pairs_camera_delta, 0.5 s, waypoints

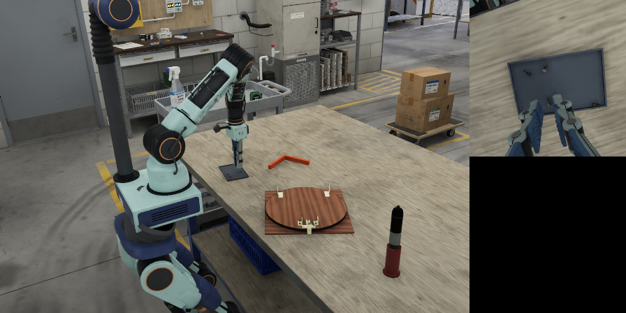R 15 26 1926, 6 91 42, -40 -36 84, 17. Base. Camera 1635, -6 -91 -41

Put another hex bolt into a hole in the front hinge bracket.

position x=+2 y=+27 z=+13 rotation rx=-0.2 ry=-2.1 rz=-0.9 grip=-5 | base forward=+0 left=+0 turn_left=+0.0
